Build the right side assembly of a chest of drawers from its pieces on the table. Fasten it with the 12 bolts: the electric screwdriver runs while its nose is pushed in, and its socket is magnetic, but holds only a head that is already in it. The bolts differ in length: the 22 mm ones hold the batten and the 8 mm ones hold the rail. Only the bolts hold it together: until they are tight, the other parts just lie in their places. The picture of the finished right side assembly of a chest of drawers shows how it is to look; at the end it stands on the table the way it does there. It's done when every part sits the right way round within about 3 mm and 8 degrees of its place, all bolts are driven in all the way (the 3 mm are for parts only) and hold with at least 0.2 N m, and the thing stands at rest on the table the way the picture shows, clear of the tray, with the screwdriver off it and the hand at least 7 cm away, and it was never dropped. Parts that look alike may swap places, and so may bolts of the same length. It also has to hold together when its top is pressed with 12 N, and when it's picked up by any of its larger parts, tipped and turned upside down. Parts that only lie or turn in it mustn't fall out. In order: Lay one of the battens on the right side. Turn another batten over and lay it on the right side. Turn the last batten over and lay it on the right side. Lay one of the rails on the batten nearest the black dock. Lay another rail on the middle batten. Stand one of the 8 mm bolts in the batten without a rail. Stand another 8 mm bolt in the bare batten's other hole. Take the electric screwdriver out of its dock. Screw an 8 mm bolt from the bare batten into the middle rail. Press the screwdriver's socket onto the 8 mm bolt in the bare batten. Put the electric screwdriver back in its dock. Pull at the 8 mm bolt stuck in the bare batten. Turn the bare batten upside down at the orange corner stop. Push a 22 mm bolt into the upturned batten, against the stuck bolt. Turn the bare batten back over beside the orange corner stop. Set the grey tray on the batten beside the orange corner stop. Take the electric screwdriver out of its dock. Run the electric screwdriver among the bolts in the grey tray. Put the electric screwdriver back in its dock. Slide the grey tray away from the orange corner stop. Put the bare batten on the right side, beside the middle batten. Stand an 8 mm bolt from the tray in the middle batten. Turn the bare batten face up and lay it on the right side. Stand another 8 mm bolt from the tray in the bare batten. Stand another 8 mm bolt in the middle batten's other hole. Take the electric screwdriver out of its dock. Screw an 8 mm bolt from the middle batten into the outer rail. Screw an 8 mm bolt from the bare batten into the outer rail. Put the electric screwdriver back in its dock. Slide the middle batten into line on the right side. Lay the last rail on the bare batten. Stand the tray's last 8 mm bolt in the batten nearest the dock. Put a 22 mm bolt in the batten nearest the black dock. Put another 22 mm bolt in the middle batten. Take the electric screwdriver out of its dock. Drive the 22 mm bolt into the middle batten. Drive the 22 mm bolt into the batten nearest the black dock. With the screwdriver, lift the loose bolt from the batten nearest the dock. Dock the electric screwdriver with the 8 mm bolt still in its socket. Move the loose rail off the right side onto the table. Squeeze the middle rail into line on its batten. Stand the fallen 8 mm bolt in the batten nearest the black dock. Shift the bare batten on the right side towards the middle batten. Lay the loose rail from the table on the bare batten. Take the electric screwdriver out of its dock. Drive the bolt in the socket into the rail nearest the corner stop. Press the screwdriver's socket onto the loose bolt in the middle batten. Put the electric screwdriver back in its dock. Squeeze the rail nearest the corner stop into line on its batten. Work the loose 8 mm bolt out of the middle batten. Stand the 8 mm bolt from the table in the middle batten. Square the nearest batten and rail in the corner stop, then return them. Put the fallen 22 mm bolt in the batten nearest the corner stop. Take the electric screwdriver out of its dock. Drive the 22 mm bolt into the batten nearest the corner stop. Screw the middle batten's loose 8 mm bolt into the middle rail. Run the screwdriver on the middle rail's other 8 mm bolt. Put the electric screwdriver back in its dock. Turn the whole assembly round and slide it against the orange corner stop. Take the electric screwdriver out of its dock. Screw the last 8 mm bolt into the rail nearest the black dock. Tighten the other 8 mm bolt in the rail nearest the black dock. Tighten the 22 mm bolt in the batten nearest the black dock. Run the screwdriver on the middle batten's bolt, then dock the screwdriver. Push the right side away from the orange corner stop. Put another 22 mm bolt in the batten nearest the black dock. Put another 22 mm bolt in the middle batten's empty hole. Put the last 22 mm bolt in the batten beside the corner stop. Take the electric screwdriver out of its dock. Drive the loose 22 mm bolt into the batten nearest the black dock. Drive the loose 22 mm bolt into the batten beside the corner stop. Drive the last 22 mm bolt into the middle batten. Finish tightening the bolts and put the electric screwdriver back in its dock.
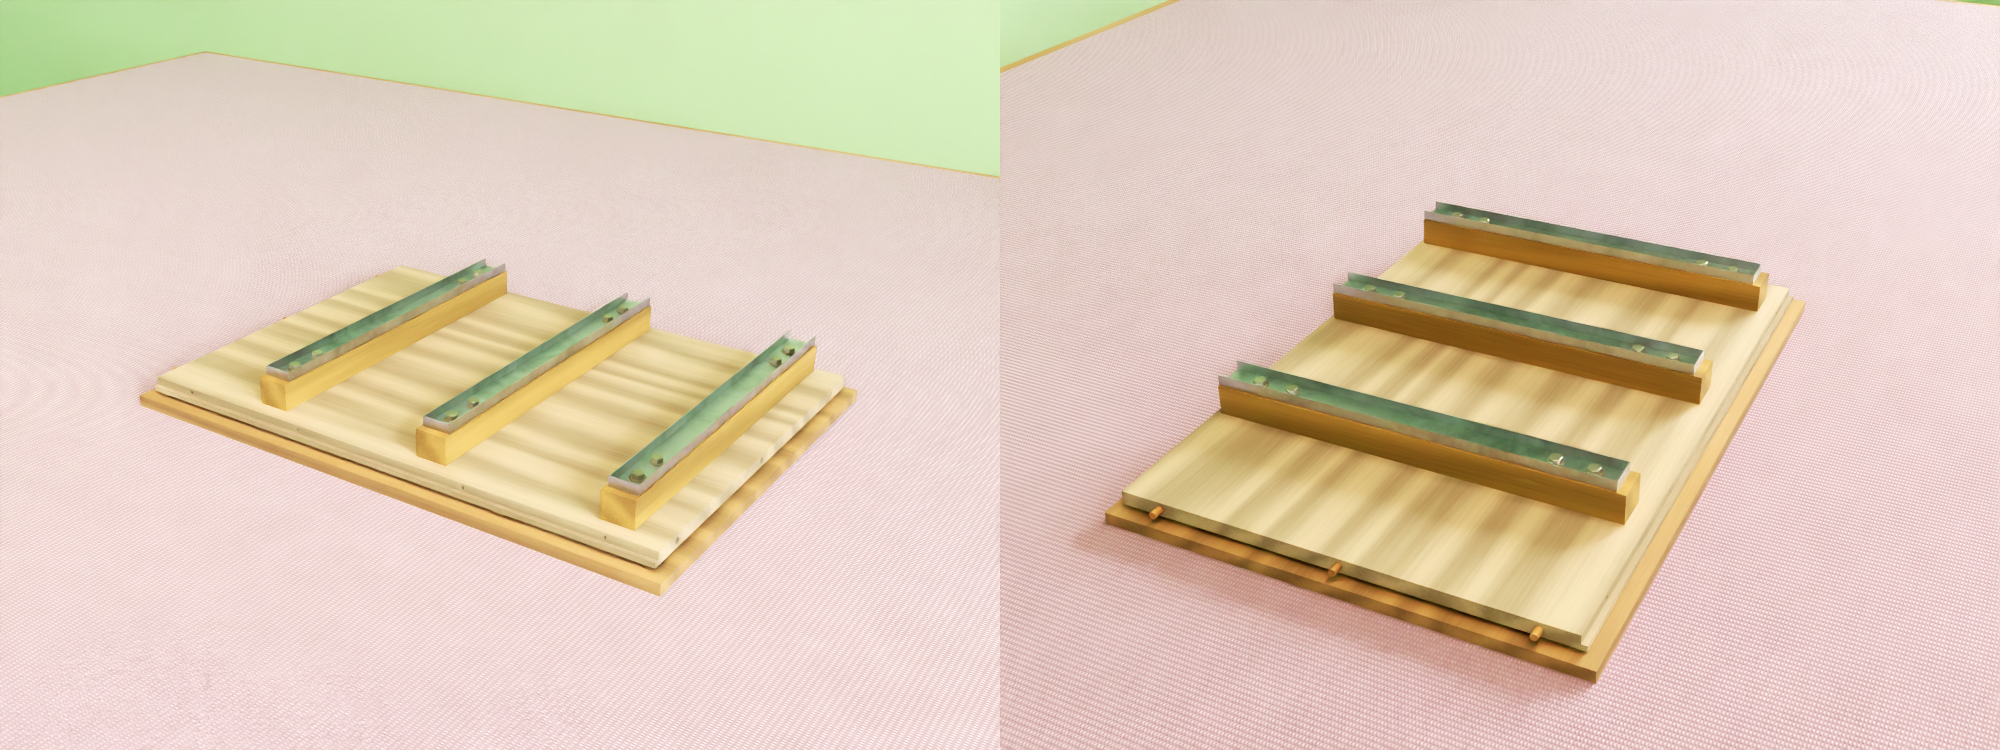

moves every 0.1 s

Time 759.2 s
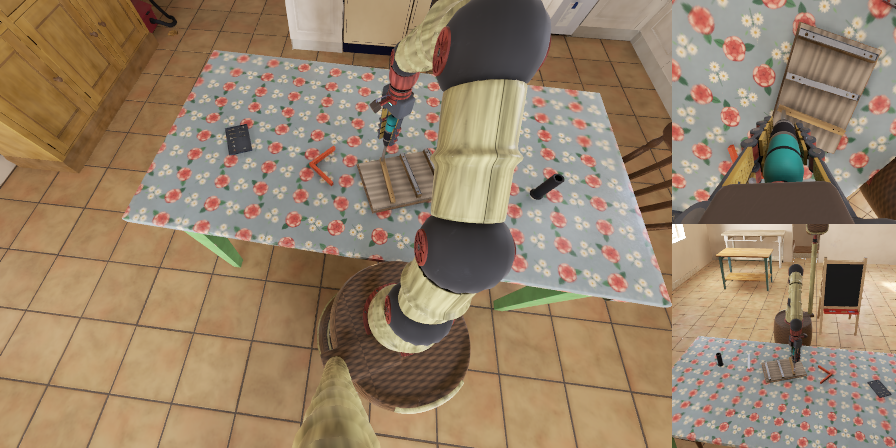C566 R545675409501600501554500416034e543547322

hold
hold
hold
hold
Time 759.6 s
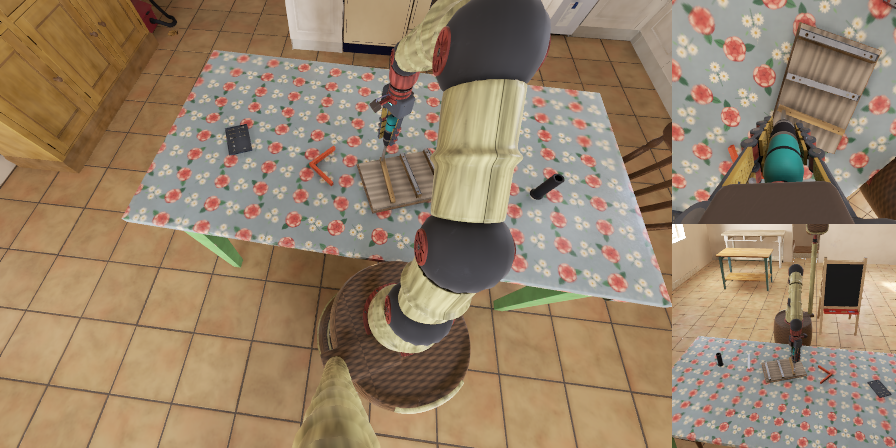C566 R545675409501600501554500416034e543547322

hold
hold
hold
hold
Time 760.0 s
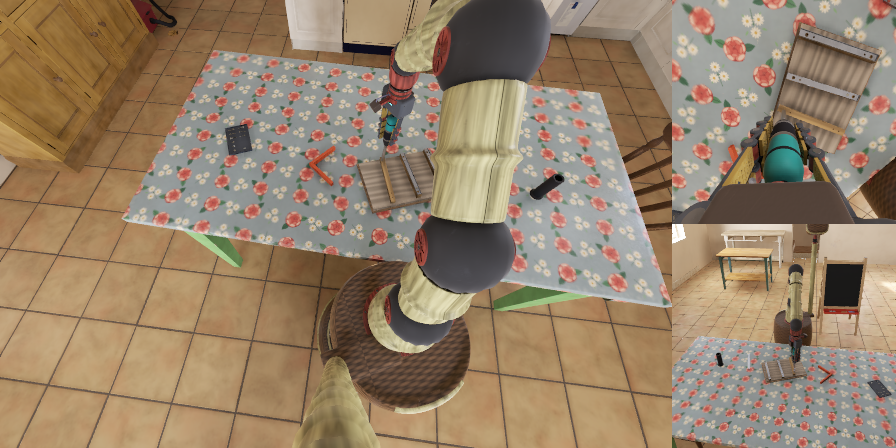C566 R545675409501600501554500416034e543547322

hold
hold
hold
hold
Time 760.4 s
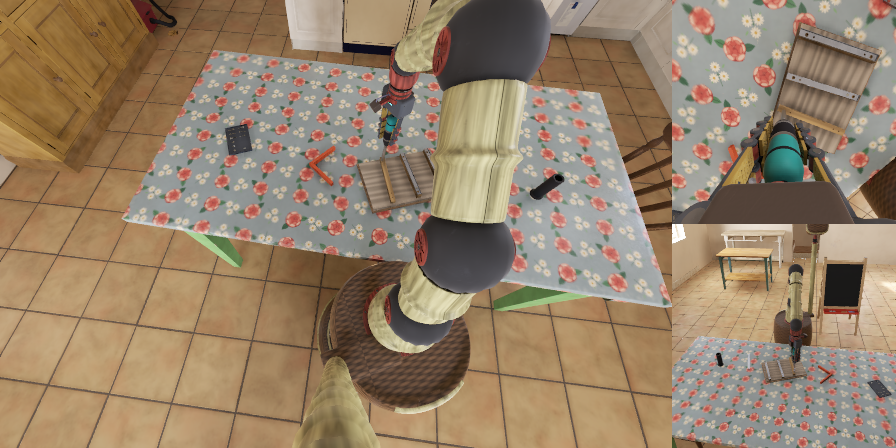C566 R545675409501600501554500416034e543547322

hold
hold
hold
hold
